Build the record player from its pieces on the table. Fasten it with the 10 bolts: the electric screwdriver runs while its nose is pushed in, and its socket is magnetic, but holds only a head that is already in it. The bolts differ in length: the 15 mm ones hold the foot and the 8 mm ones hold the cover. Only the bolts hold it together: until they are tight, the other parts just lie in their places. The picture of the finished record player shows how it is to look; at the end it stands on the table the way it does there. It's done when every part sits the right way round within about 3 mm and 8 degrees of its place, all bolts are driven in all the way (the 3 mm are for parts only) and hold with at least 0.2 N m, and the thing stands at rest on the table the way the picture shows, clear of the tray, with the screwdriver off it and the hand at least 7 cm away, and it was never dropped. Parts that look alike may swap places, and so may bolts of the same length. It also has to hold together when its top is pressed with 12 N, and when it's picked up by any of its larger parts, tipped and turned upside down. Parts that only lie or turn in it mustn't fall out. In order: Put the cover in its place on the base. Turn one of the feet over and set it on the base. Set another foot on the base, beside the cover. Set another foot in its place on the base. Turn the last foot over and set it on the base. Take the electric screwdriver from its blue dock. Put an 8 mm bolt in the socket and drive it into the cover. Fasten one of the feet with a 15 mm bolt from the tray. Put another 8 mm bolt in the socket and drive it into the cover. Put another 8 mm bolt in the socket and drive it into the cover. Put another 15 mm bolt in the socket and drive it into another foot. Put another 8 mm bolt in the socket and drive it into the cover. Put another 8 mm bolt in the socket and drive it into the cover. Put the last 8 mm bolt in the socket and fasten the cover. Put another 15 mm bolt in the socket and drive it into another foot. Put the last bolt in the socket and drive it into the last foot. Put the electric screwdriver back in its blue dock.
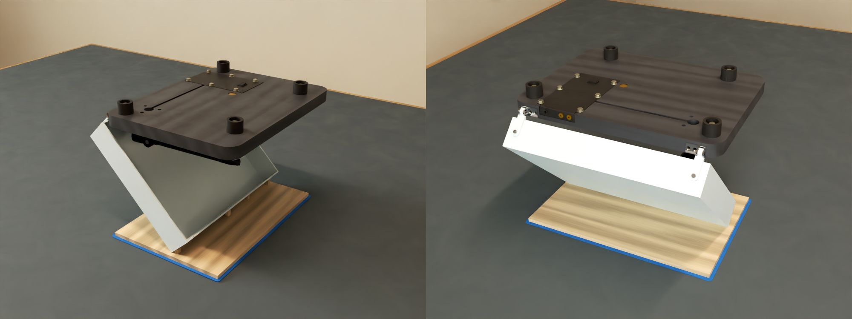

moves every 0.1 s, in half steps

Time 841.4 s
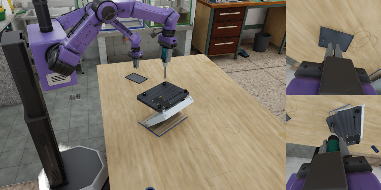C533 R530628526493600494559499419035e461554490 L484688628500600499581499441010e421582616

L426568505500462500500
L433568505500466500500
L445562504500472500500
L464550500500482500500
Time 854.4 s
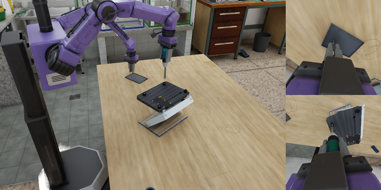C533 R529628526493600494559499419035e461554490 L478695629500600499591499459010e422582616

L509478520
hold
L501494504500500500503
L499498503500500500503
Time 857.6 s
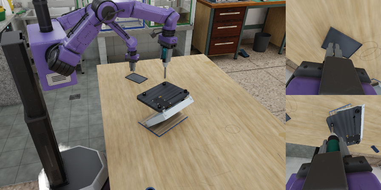C533 R529628526493600494559499419035e461554490 L479696631500600499591500459009e422583617

L500546500
L500544500502500499500
L499538498
L499528498
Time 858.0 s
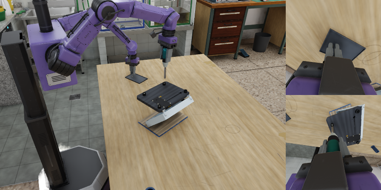C533 R530628526493600494559499419035e461554490 L479702631500600500591500459009e423588616

L499518498
hold
hold
L500502500
hold
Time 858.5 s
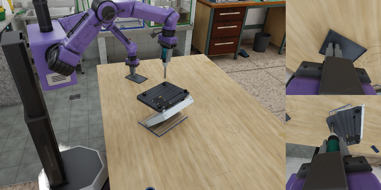C533 R530628526493600494559499419035e461554490 L479704631500600500591500459009e424590616

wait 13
L500502500
L500508500
L500510500
L499512498500502500500
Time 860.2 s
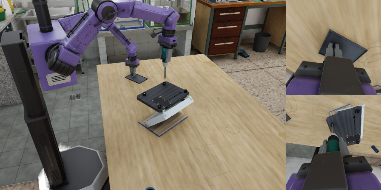C533 R529628526493600494559499419035e461554490 L479705631500600500591500459009e424591616

hold
L499508498
L499506498
L499506498
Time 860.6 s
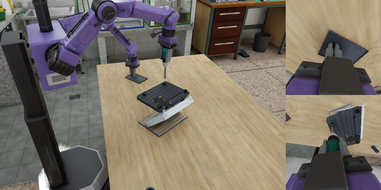C533 R530628526493600494559499419035e461554490 L479706630500600500591500458009e424592616

L499506498
L500500500
hold
hold
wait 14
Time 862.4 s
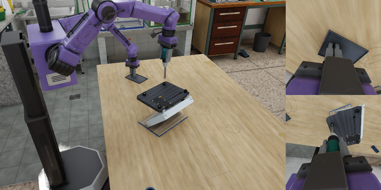C533 R529628526493600494559499419035e461554490 L479706630500600500591500458009e424592616

L497500499500500500492
hold
hold
hold
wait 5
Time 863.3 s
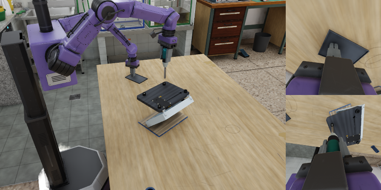C533 R530628526493600494559499419035e461554490 L479706630500600500591500458002e424592616

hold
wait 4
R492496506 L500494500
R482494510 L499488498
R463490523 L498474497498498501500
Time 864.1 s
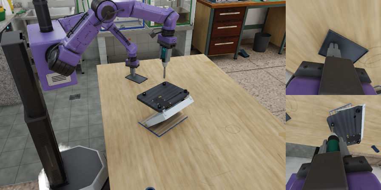C533 R528628526493600494559499419035e461553490 L479706630500600500591500458002e424591616

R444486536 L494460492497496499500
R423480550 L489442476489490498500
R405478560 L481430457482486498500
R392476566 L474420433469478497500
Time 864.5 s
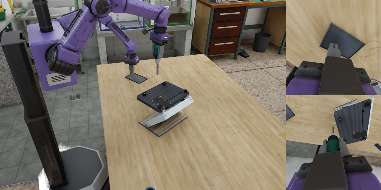C533 R517625534494600494559499419035e455549492 L477697627501600494593497463002e422584617

R386474570 L466416412454472497500
R383474573 L462412398442468496500
R382476576 L459410390430468497500
R380478577 L459412390422470500500
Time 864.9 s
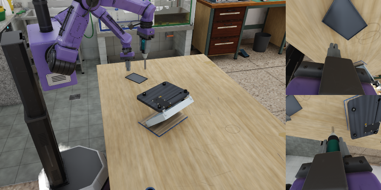C533 R500622545494600494559499419035e444543495 L472685612506594467597487481002e413574624

R380480577 L460414392418472500500
R382478576e452484511 L463416397417474503500
R385478573e467488501 L467418399416476504500
R387476572e487492492 L469418405414480505500
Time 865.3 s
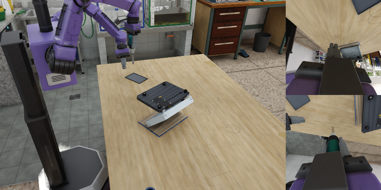C533 R482619556494600494559499419035e435540498 L466672597512573433599484501002e401575637

R389474571e496496491 L468418410412482506500
R395476569e505500494 L469418415412484506500
R405476563e512502497 L468420418414488508500
R424480549e514504500 L473426422421490508500
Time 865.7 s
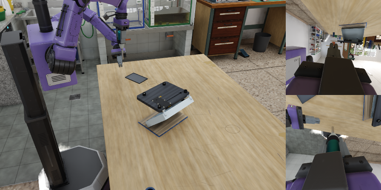C533 R467615567494600494559498419035e435540497 L461660584516538409599492514002e392585647

R444484536 L478436425431492506500
R467490520e510504500 L488452436447494504500
R482494510 L493466444463496503500
L498480458
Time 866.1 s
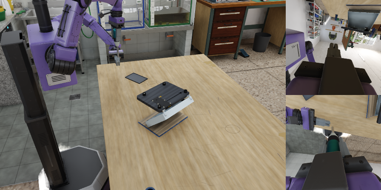C533 R461614570494600494559499419035e436540497 L459653575518513402598499518002e390594650

L499490467
L500498478496500501500
hold
hold
